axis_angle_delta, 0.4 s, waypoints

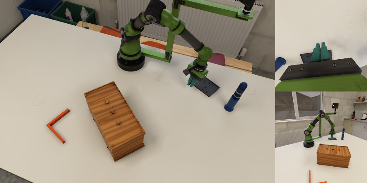R 84 384 60, 9 -8 -99, -42 -90 3, 6. Camera 871 370 1014, -54 -20 -82, -36 93 1

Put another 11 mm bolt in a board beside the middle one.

position: 12.7 -6.9 4.9; rotation: -0.53 -0.83 -0.14 25.7; gripper: 0.0
